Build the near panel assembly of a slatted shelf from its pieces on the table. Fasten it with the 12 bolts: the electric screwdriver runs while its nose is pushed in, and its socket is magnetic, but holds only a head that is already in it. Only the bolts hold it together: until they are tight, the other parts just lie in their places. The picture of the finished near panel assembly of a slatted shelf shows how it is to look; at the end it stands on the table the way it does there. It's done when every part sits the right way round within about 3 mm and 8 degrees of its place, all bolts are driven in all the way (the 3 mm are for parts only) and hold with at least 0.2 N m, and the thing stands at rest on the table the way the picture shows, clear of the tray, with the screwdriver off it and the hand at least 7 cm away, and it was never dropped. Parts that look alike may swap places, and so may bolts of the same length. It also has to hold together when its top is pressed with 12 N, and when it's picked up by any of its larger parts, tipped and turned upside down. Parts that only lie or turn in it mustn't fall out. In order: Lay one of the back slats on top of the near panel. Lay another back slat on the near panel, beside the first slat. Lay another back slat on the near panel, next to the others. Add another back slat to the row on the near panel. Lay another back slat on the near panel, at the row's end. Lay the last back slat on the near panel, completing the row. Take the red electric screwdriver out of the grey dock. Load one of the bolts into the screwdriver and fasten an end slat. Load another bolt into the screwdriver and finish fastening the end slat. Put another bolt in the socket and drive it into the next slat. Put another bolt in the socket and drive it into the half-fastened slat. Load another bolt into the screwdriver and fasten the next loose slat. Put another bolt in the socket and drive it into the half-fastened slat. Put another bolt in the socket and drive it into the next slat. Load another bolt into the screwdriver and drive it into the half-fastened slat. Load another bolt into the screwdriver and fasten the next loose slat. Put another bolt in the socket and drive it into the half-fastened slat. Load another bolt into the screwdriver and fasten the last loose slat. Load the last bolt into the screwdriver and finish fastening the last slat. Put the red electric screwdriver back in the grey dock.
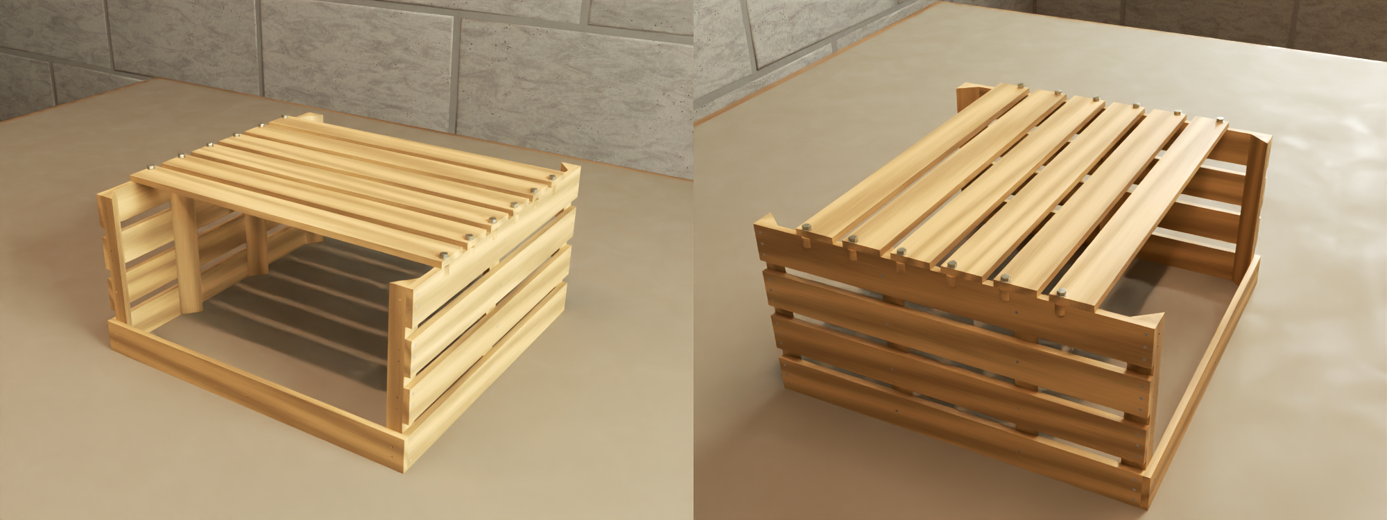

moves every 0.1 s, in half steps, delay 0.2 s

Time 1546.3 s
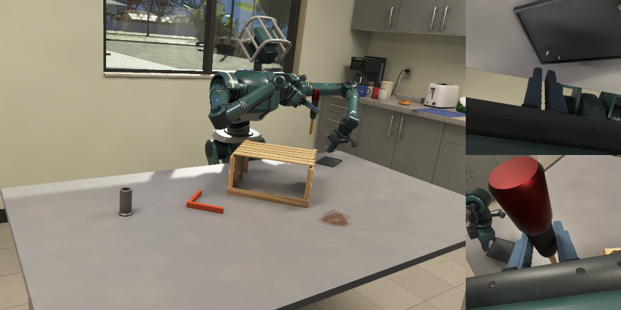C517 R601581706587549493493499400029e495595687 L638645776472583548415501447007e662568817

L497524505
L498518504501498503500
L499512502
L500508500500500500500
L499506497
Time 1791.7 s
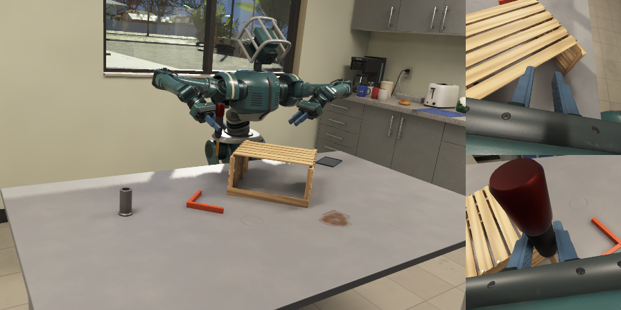C517 R498594629570548446440499420029e424563724 L577593687431557456446500584026e646563780

L596486536
L590488535e529504549
L586490535
L588490534
L592492536
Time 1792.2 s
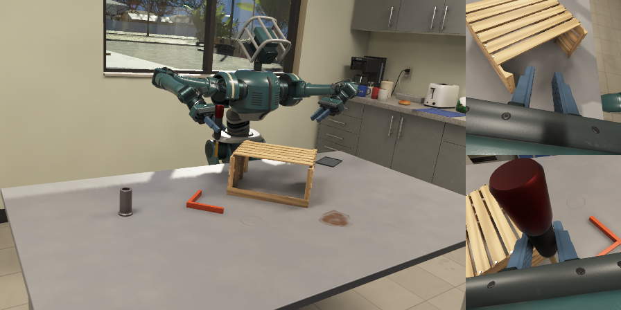C517 R498595629569548446439499421029e424562723 L602589697431557456446500584026e655565794

L594490536
L591490537
L588490538e510498532
L584490538
L583486540
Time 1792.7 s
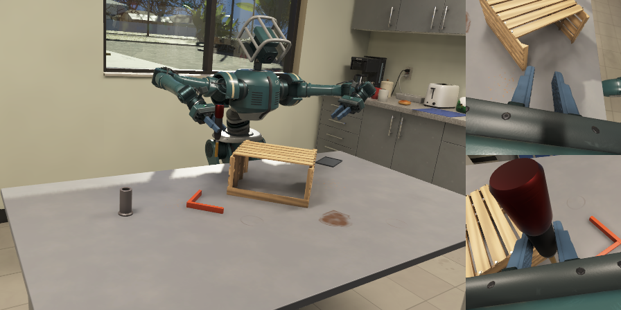C517 R498595629569548446439499421029e424562723 L627587707431557456446499584026e660567805

L583488540
L585488536
L578492533
L563492526
L546494519
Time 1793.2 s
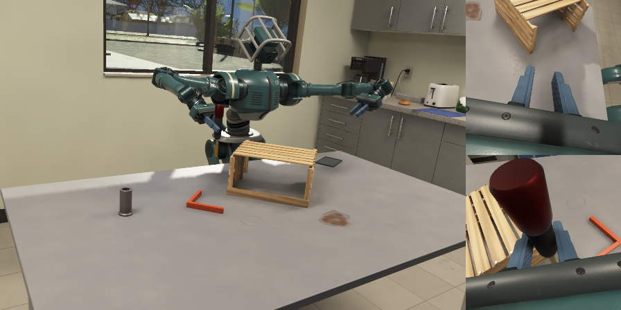C517 R498595629569548446439499421029e424562723 L649584717431557456446499584026e661567811

L528496512
L515500505e498490499
L505500503
hold
hold
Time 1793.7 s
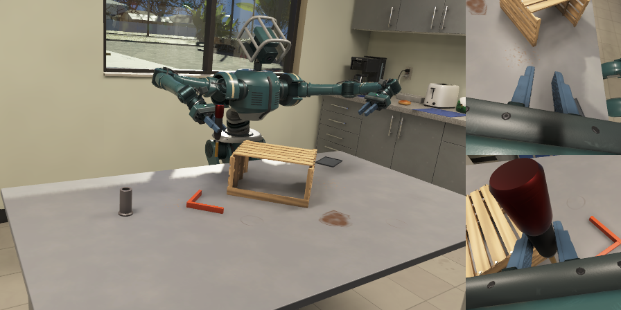C517 R498595629569548446439499421029e424562723 L656583720431557456446499584026e661566810

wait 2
B500499500
B500497500
B500493500
B500488500
B500483500
B500480500
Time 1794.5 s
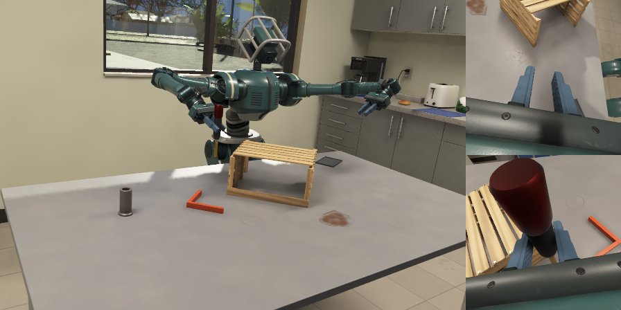C517 R496595628569548446439499421029e422562722 L654583719431557456446499584026e658566809

B499477500
B499474500
B499470500
B500467500
B500465500
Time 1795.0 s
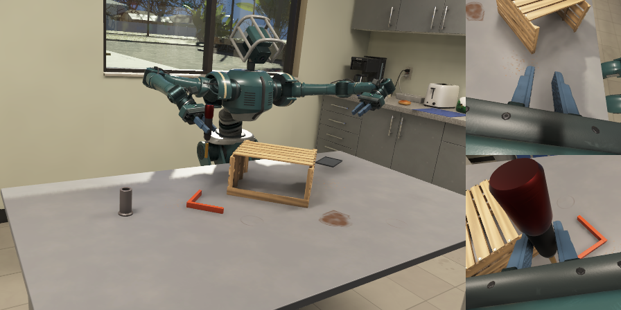C517 R486595621569548446439499421029e411562715 L644583713431557456446499584026e647566802

B500464500
B499463500
B499462500
B499462499
B500462499
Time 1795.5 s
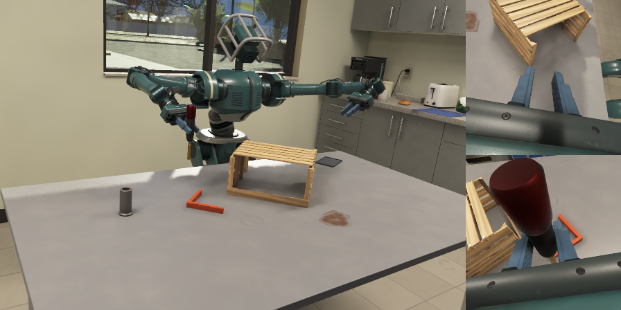C517 R470595611569548446439499421029e394562704 L628583702431558456446499584026e631566791

B500462500
B500463500
B499465500
B499467500
B499470500
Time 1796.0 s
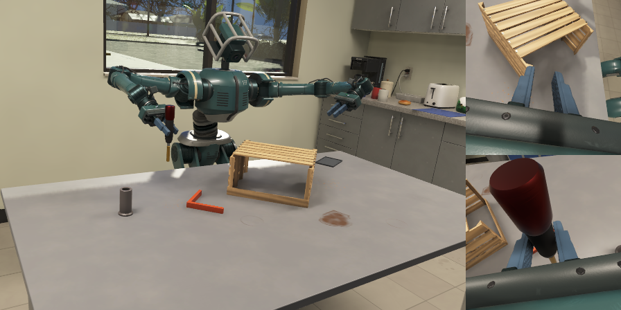C517 R453595599569548446439499421029e377562693 L611583691431558457446499584026e614566780

B500472500
B500475500
B500479500
B500483500
B500486500
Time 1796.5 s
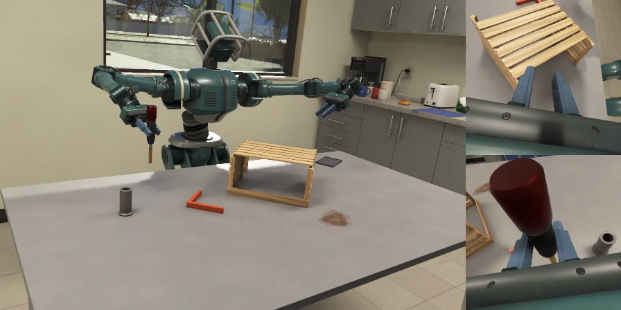C517 R440595591569548446439499421029e365562685 L598583682431558457446499584026e602566772

B500490500
B500495500
hold
hold
hold
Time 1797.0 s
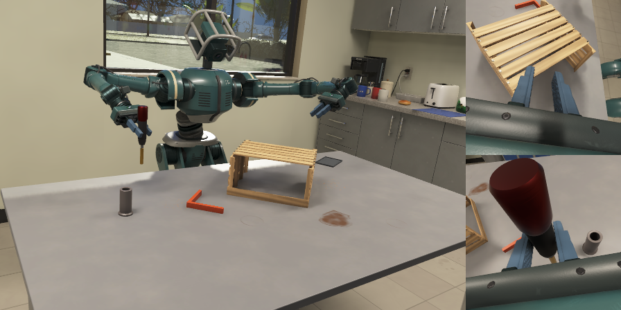C517 R435595588569548446439499421029e362562683 L593583679431558457446499584026e598566770

hold
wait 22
R499500497
R497502492
R497504480
R495504466
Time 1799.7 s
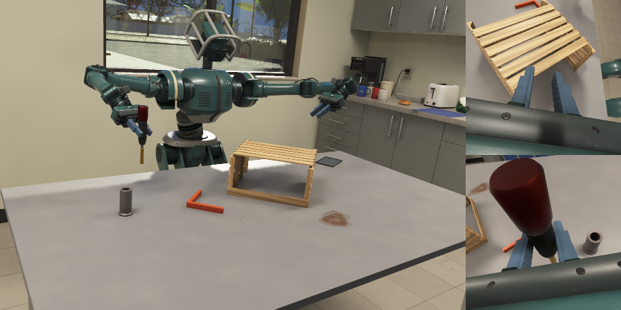C517 R435595588569548446439499421029e362563682 L593583680431558456446499584026e598566770

R493506452
R488506440
R486508435
R486510435
R486510435
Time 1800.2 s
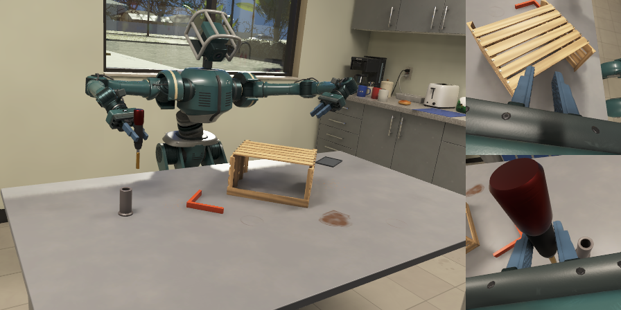C517 R433597576569548446439499421029e367577673 L593583679431558456446499584026e598566770

R487508433
R491516442
R495526453
R496536469
R499542484
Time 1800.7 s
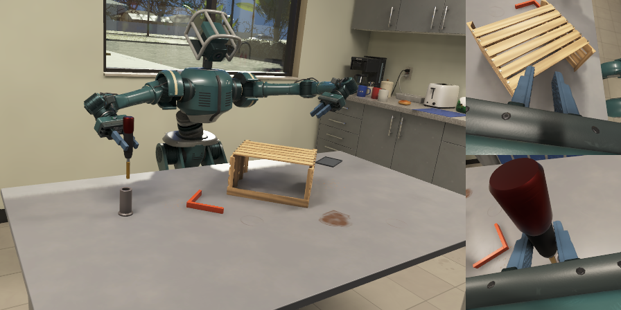C517 R430601559569548446439499421029e382590660 L594583679431558456446499584026e598566770

R500546496
R499546497500502500500
R499542497
R501536498
R500530500
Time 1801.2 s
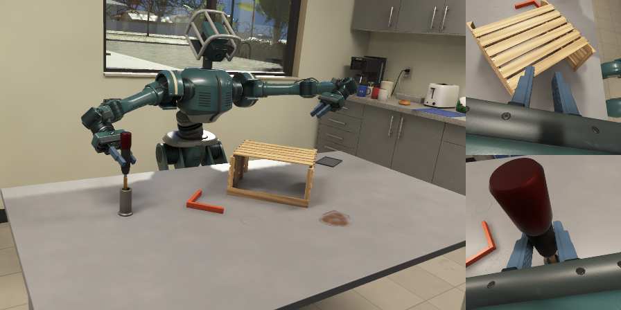C517 R430614555569548446438499421029e385594659 L593583679431558456446499584026e598566770

R499526502
R501522503
R502514501
R502508501
hold
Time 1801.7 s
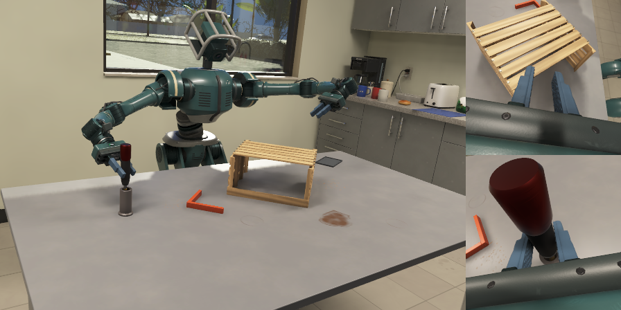C517 R430621555569548446438499421029e386597660 L593583679431558456446499584026e598566770

hold
hold
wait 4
R499500502
R499502502
R500504500
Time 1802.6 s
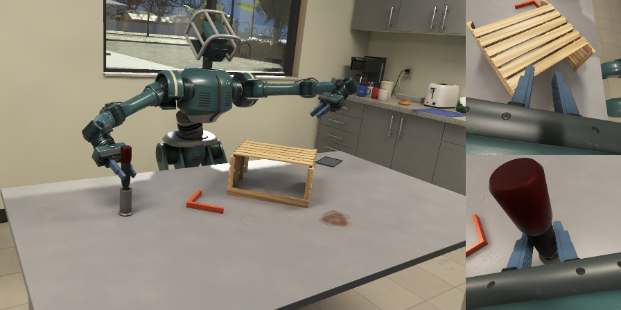C517 R430622555569548446438499421029e386597660 L593583679431558456446499584026e598566770

R500506500
R500508500
R500506500
R500506500
R500506500
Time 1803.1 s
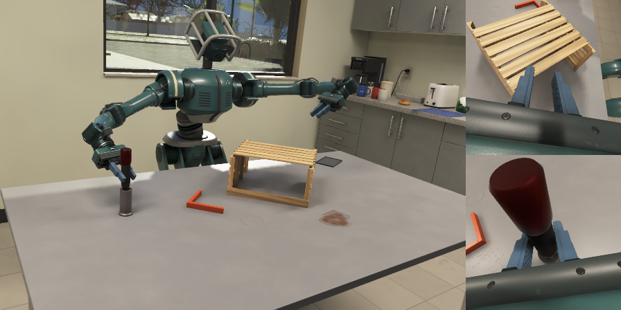C517 R430624555569548446438499421029e387598660 L593583679431558456446499584026e598566770

R500506500
R500504500
R500502500
R500502500
R500502500
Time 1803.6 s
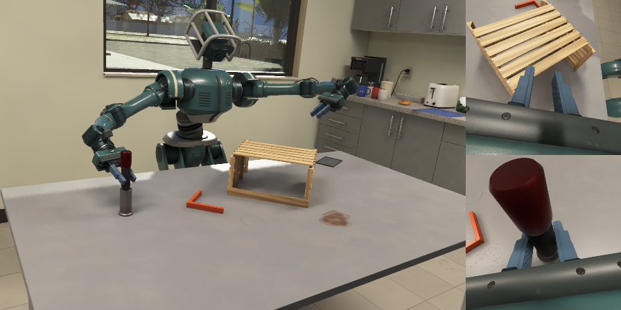C517 R430626555569548446438499421029e387599660 L594583679431558456446499584026e598566770

R499502502
hold
hold
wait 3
R500502500500500500533
hold
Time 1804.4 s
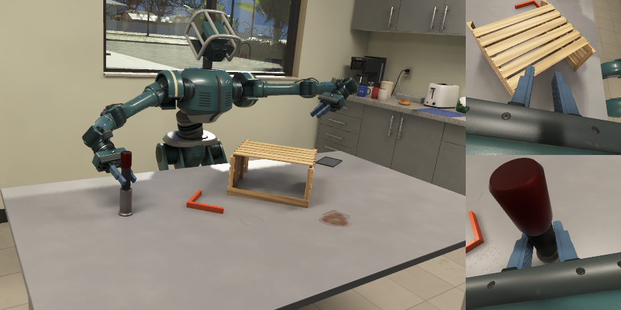C517 R430626555569548445438499421029e387599660 L594583679431558456446499584026e598566770

hold
hold
hold
hold
hold
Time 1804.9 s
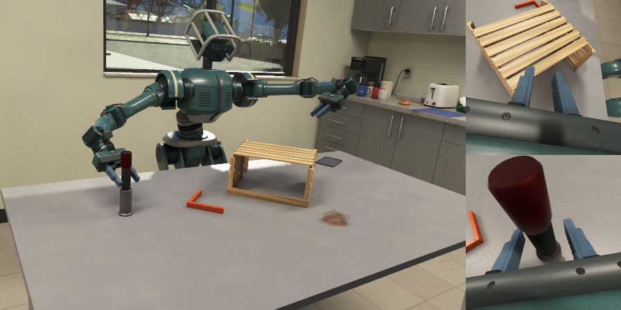C517 R430627555569548445438499421062e387599660 L593583680431558456446499584026e598566770

R499498502
R495496504
R488492510
R479486514
R469480522
R462476530
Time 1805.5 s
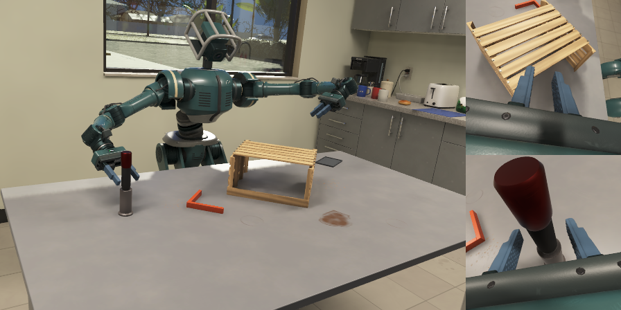C517 R428625557569548445438499421062e384598662 L594583680431558456446499584026e598566770

R455472535
R449472539
R452476536
R461484532
R475490523
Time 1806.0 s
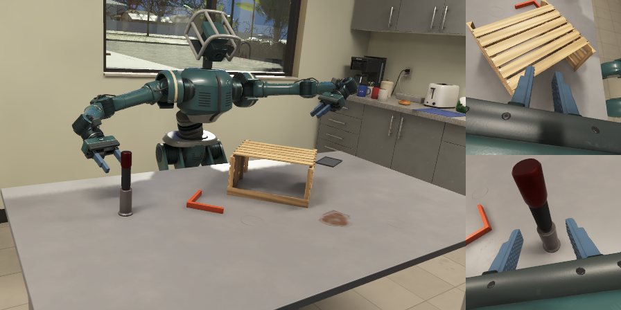C517 R416618566569548445438499421062e371589671 L593583680431557456446499584026e598566770

R487496512
R495500504
hold
hold
hold
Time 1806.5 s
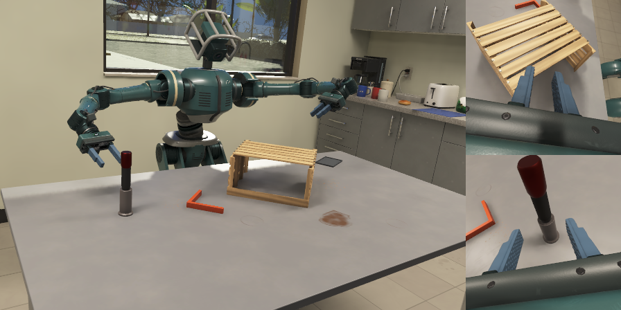C517 R412617569569548445438499421062e367583673 L594583680431558456446499584026e598566770

R500500500
hold
hold
hold
hold
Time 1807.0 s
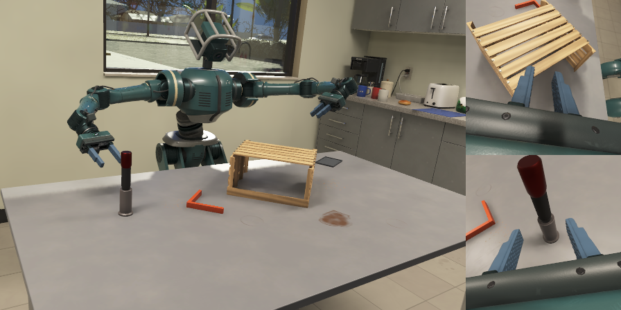C517 R412617569569548445438499421062e367583673 L594583680431558456446499584026e598566770

hold
hold
hold
hold
hold
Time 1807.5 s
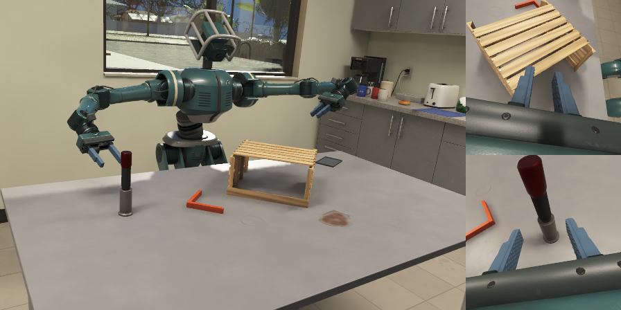C517 R412617569569548445438499421062e367583673 L594583680431558456446499584026e598566770

done
